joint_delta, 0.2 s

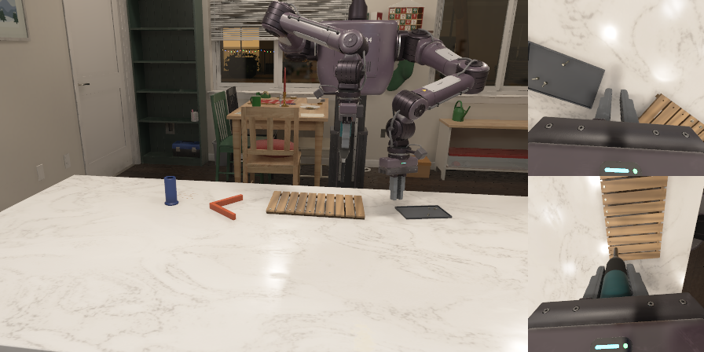R joints 108 11 -115 81 -71 20 70, 527 -36 998, 0 0 -100, -100 0 0, 33. L joints 70 29 -90 80 -74 -21 -11, 517 130 832, 9 3 -100, 49 -87 2, 12. Torso joints 777. Base. Camera 1772 -85 1273, -94 -15 -30, -16 99 0

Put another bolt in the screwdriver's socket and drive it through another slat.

R500500500501499500500467 L525508471471497572726500 B500500500
